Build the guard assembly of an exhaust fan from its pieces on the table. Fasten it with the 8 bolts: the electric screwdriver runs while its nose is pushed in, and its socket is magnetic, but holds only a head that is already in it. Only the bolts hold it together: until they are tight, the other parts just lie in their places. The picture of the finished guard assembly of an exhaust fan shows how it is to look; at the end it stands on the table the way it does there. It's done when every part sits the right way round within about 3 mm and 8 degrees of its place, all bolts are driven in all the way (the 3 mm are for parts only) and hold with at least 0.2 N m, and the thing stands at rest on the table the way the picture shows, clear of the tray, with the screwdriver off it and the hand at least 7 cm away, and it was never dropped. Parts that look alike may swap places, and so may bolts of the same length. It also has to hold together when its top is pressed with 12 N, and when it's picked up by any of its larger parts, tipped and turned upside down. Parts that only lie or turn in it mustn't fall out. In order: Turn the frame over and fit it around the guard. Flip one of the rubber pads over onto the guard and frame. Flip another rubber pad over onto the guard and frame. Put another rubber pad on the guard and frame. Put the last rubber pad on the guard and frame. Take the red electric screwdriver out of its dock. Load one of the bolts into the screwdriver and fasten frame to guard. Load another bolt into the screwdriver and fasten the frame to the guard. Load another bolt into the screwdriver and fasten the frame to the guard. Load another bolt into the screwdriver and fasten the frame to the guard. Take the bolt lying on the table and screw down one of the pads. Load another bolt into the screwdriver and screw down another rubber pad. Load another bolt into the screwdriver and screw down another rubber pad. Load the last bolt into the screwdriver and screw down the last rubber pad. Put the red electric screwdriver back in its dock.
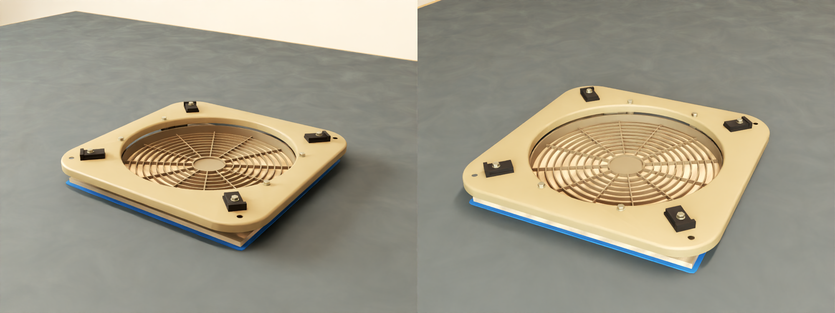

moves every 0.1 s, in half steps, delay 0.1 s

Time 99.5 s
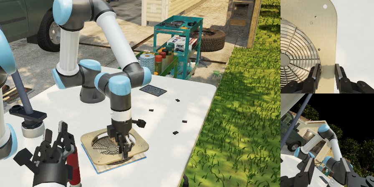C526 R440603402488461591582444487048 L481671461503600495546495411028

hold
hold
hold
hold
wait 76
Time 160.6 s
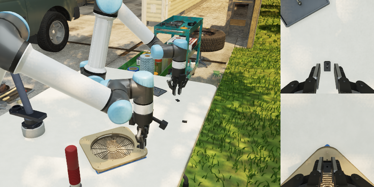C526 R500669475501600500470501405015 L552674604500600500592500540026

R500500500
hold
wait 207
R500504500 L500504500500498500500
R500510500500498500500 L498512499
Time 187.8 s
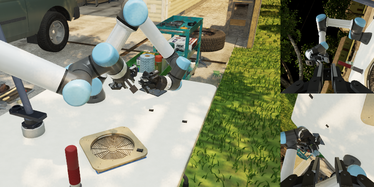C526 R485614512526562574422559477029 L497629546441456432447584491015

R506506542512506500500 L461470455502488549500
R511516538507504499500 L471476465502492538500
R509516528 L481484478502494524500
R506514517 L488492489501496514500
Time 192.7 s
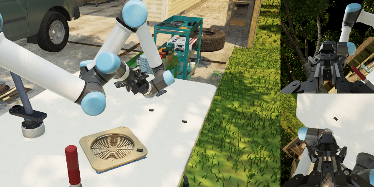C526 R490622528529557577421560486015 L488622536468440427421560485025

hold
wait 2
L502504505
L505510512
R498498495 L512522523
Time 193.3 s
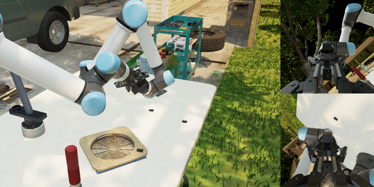C526 R490622528529557577421560486015 L488623537468440427421560485026

R496494486 L521534537502504497500
R490498474496504502500 L530540536506514490500
R482510458491508508500 L542540519512530475500
R475524442485514514500 L550538505518542464500
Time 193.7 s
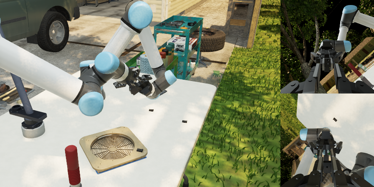C526 R488622524530558575420559487015 L494630544459444428424565493026

R471538429479520520500 L554536498523546460500
R467548420474522522500 L552534497525544459500
R463552415473522524500 L552534497529542457500
R463554415473524524500 L553534496535538455500
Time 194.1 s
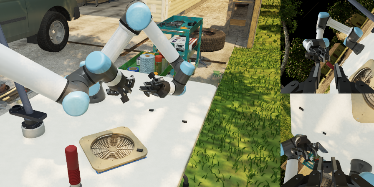C526 R481631508531573561411545491015 L505638545424474441450582528026

R465554416473524524500 L553534496537534454500
R467550417472524525500 L553534496538528453500
R465548416473524524500 L555534497537524450500
R465550416473524524500 L557534497539520446500
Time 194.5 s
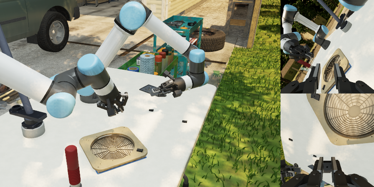C526 R474642489526588540404528502015 L517646544410518460489580559026

R467550417473524524500 L558534498540514445500
R465550416472524525500 L558534498539508444500
R464550418472524525500 L557536497538504441500
R466548419473522524500 L558534496534498439500
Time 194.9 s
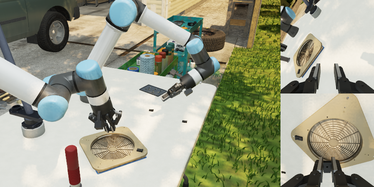C526 R466653470515597519402512515015 L530654544423560479523557579026

R466548421475522520500 L560532495531492437500
R474546437479518516500 L559532497529488436500
R484544459486512513500 L559530497526484434500
R494538478492506507500 L557530497518482436500
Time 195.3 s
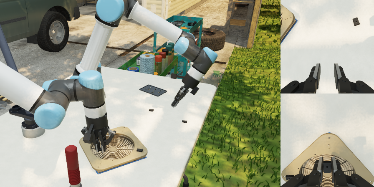C526 R460664455503600503404502529015 L543662544458591493535523591026

R498532492496502502500 L550528496513482441500
R498522496 L539530497509486452500
R498508499 L523534497506490469500
L513534498503494483500
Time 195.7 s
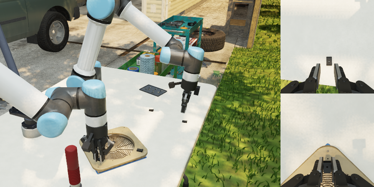C526 R459670453500600500405500530015 L553669543494600499528503596026

L504530498500498491500
L500520500
L500508500
hold
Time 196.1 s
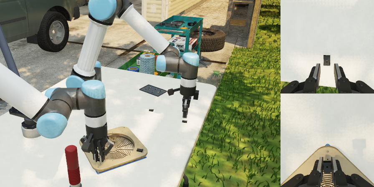C526 R459670453501600500405501530015 L554674544499600500527501596026

hold
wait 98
R500502500 L500502500
R500508500 L500508500
R500514500 L498516499
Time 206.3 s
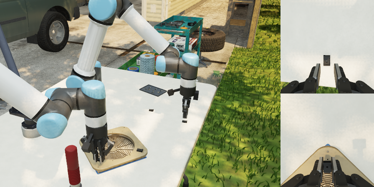C526 R459670453501600500405501530015 L555675543500600500527500596026

R500516500497500501500 L498522499
R500514500 L498526499502500501500
R500510500 L500524500
R498506499 L501516498
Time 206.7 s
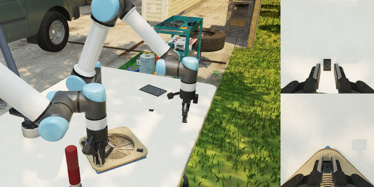C526 R459673453500600499405501530015 L554680543499600500527500596026

R498504499 L500512500
L500508500
R497504501 L500504500
R498504499
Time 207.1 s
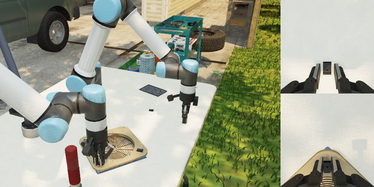C526 R458674453500600499405501530015 L554682543499600500527500596026

R500504500
hold
hold
L500500500500500500474
hold
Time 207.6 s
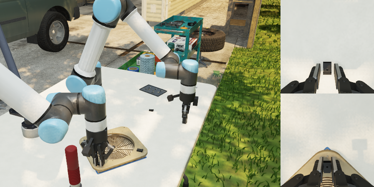C526 R458674453500600499405501530015 L554682543499600500527500596026

hold
hold
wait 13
R500500500500500500514 L500498500
R500500500500500500508 L500490500
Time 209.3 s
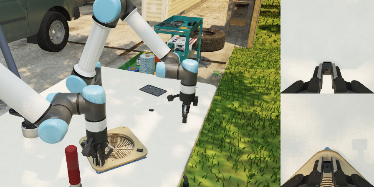C526 R458674453500600499405501530016 L554682543499600500527500596015

L498478499
L490464497500496500500
R500498500 L479454493500488500500
R500492500 L454460483500472500500
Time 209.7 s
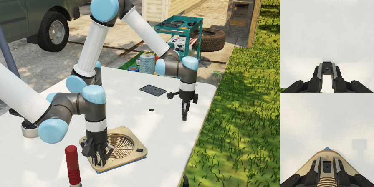C526 R458674453500600499405501530023 L553676543500600500524500597015

R501482498 L425476474500458500500
R499468497 L413484467500450500500
R498452495500498500506 L408486464500446500500
R492438477500494500500 L405488465502446501500
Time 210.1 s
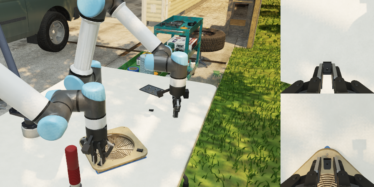C526 R458669453500600499405501530024 L536670536501600500491500600015

R483426456500488500504 L403490464499446502500
R480418445502484501500 L404490462499444502500
R480418443501482503507 L406490463499444502500
R479420440499482502500 L406488463499446502500
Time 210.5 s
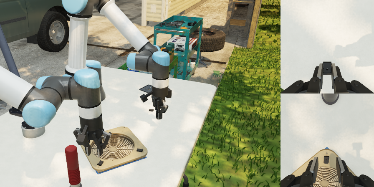C526 R455653443501600500402501521041 L515668528500600500451500587015

R480420438499482502505 L406488463500446500500
R482418439499480502500 L406490463500446500500
R482416439499480502506 L405490465499446502500
R481418436499482502500 L409492467499448502500
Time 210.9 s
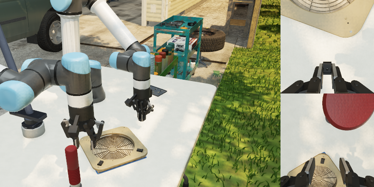C526 R451635430501600500400501506052 L494666520501600501420500560015

R481420436499482502505 L421492469499454502500
R482428442499482502500 L442504476499466502500
R483438449498484503500 L464518487499478502500
R488470464498490503500 L482526495499490502500
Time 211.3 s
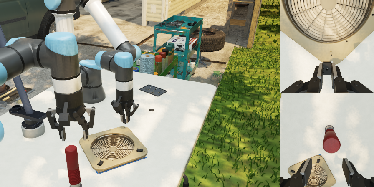C526 R447618417501600500400501493057 L479666514500600501405500533015

R494500478499494502500 L494524499
R497520489 L500514500
R500524496499500502504
R501516498 L500500500
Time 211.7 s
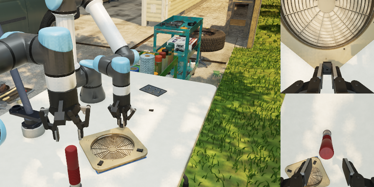C526 R445618413500600500401500489057 L477670514500600500405500530015

hold
hold
hold
hold
R500500500500500500503
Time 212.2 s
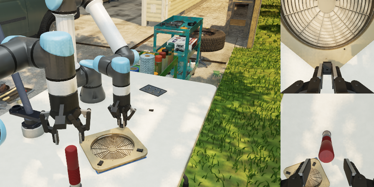C526 R445619413500600499401500489061 L477670514500600500405500530015

hold
R500500500500500500494
hold
hold
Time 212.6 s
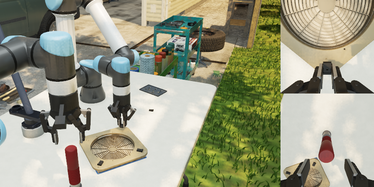C526 R445619413500600499401500489058 L477670514500600500405500530015

hold
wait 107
L500506500
L500512500
L500514500
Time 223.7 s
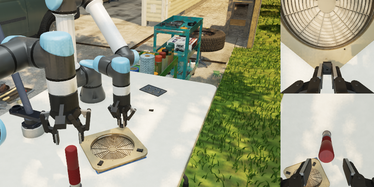C526 R445619413500600499401500489059 L477671514500600500405500530015

L501514498
L501512498
L500508500
L500504500
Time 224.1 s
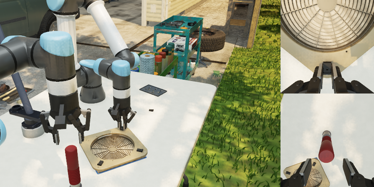C526 R445619413500600499401500489059 L477673514500600500405500530015

L502504501
L502504501
L500504500
hold
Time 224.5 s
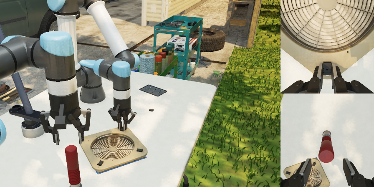C526 R445619413500600499401500489059 L478674514500600500405500530015

hold
hold
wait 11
L500500500500500500515
L500500500500500500508
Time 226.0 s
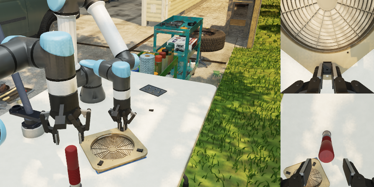C526 R445619413500600499401500489059 L478675514500600500405500530020

hold
hold
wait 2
L500498500
L500490500
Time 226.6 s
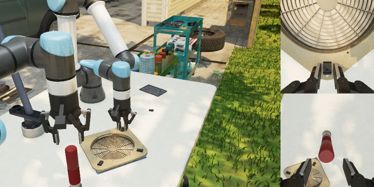C526 R445619413500600499401500489059 L478675514500600500405500530023

L499480502
L499468502
L505466507500506500500
L517474526500518500500
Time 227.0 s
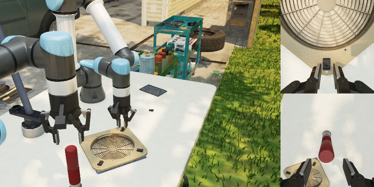C526 R445619413500600500401500489059 L478669514500600500405500531023

L529486546500532500504
L540494564500546500500
L549500576500556500497
L551502581502558501500
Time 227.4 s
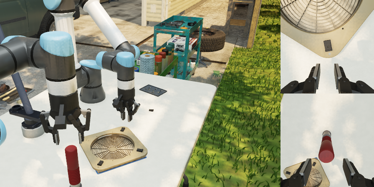C526 R445619413500600500401500489059 L485667526500600499417500556027

L551500584503560499500
L554498583501560498500
L554500583503560499500
L553502581503560499500
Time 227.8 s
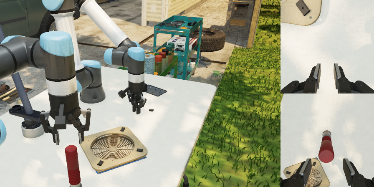C526 R445619413500600500401500489059 L496666544500600499451501587025

L551502580503560499504
L551502580503558499500
L549504576503556499496
L542508565503546499500
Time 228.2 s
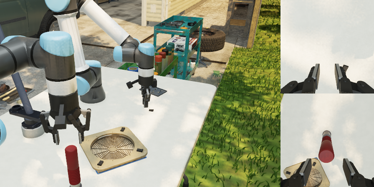C526 R445619413500600500401500489059 L507667562500600499494501600028

L533514551501536498500
L522524531501524498500
L510530515503512499500
L503528506
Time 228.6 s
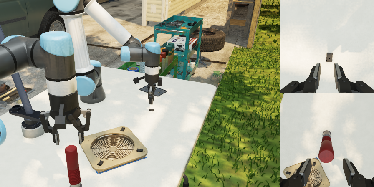C526 R445619413500600500401500489059 L513671571500600499518501598026

L501522503
hold
L500502500
hold
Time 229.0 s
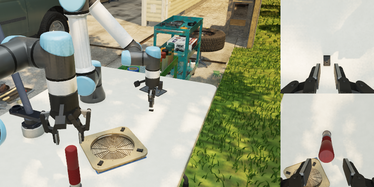C526 R445619413500600499401500489059 L514675572500600500519500598026

hold
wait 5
L500504500
L500510500
L500518500
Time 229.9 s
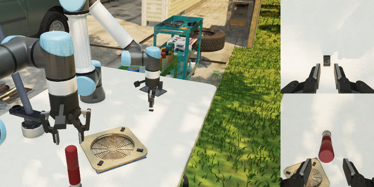C526 R445619413500600499401500489059 L514676572500600500518500598026

L500524500
L498524499
L500518500
L500514500
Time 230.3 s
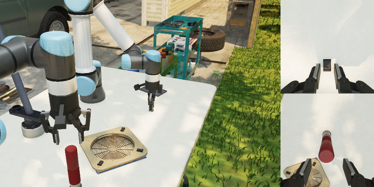C526 R445619413500600499401500489059 L514680572500600500518500598026

L500510500
L500506500
hold
hold
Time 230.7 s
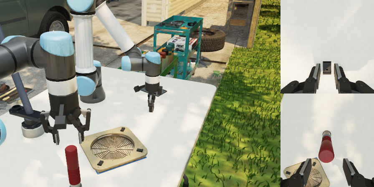C526 R445619413500600499401500489059 L514682572500600500518500598026

L500500500500500500474
hold
hold
hold
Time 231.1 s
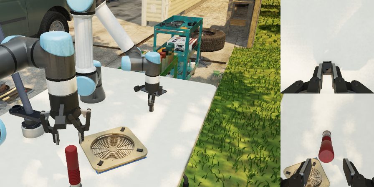C526 R445619413500600499401500489059 L514682572500600500518500598015

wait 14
L500500500
R500510500 L500490500
R503522499 L500478500
R503538499 L497464494500506500500
R501548498 L489456487499514502500
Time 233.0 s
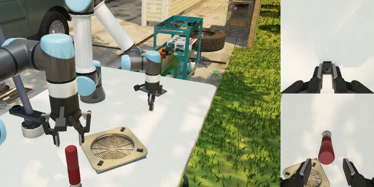C526 R446623412500600500401500489059 L513679571500600500519500598015

R500548500 L475464472499534502500
R500540500 L458480456499554502500
R500530500 L449490448500564500500
R500518500 L445492446500566500500
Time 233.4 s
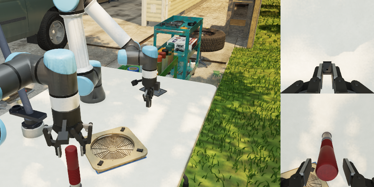C526 R446633412500600500401499489059 L507672564500600500548500588015

R500508500 L445494446499568502500
R500502500499500497460 L446494444499568502500
R500500500501500498460 L445494443499568502500
R500498500500500500460 L445494446499568502500
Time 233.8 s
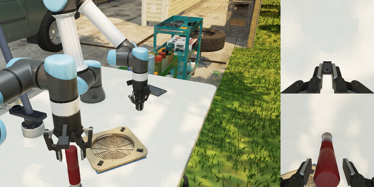C526 R446634412501600499401501489036 L494671552500600501585499552015

R500502500500500500490 L446494444497570501500
R500500500500498500490 L448492441497568501500
R500500500500500500490 L448492441499568502500
R500500500500500500500 L446492444499568502500
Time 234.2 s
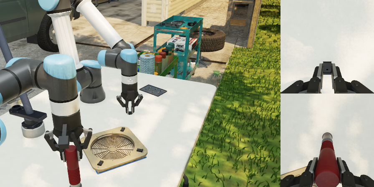C526 R446634412501600499401500488036 L483669539501600501600499502015

L445492443499568502500
L447492440499568502500
L447492440498568503500
L447492443498568503500
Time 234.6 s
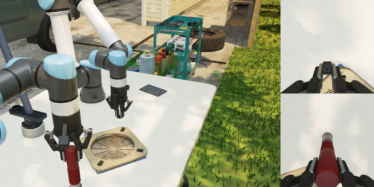C526 R446634412501600499401501488036 L471667526501600501587500451015

L448494445499568502500
L448492445497568501500
L446494444497568501500
L447494443499568502500
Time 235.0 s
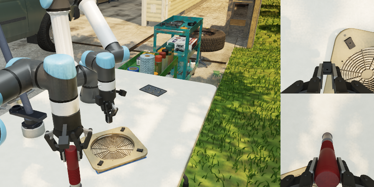C526 R446634412501600499401501488036 L459665514501600501551500414015

L446496442499568502500
L446494442499568502500
L446494444499566502500
L451496449498560503500
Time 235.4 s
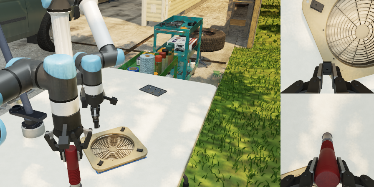C526 R446634412501600499401500488036 L447664502501600501501501400015

L463506460498546503500
L478520474499528502500
L491528488499512502500
L498526496498504499500
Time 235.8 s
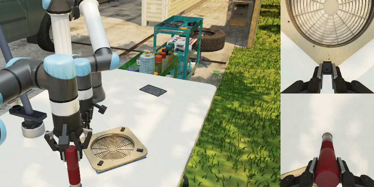C526 R446634412501600499401501488036 L439666494500600501471501404015

L500518500
hold
hold
hold
